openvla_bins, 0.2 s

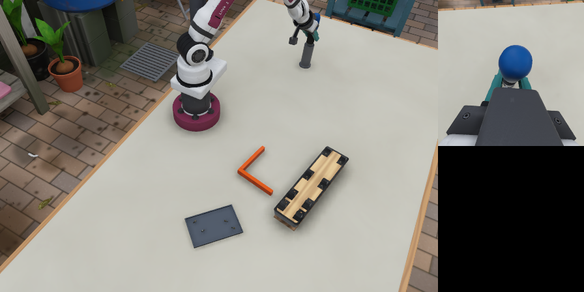R 360 -424 1466, 41 11 90, 75 52 -41, 29. Camera 1764, 1 -63 -78

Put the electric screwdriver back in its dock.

128 128 128 128 128 128 1
